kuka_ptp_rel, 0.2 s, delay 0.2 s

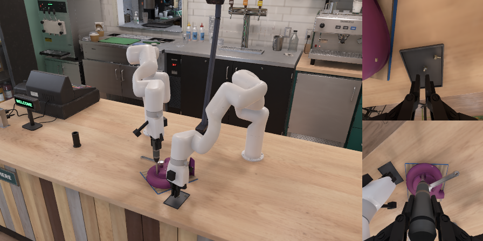R joints 15 13 19 102 -4 67 67, 508 -44 230, -1 1 -100, -53 -85 0, 32. L joints 8 30 17 111 -19 33 -156, 582 94 47, 14 -3 -99, 24 97 0, 10. Camera 1584 590 962, -81 -38 -44, -43 90 0

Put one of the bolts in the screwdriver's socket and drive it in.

R: PTP_REL {A1 0.02, A2 -0.24, A3 0.03, A4 0.30, A5 0.07, A6 -0.08, A7 0.04}
R: GRIP(0.5)
L: GRIP(9.8)
